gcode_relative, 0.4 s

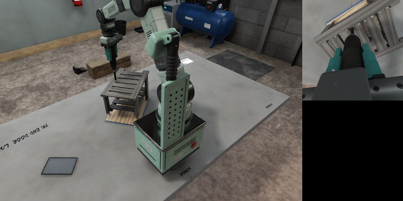R 489 -11 1126, -1 0 -100, 34 -94 0, 37. Camera -491 473 1644, 63 -48 -61, -62 -79 -2

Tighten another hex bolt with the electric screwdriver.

G91 G1 X0.0 Y0.0 Z0.0 A0.0 B0.0 C0.0 S27.2
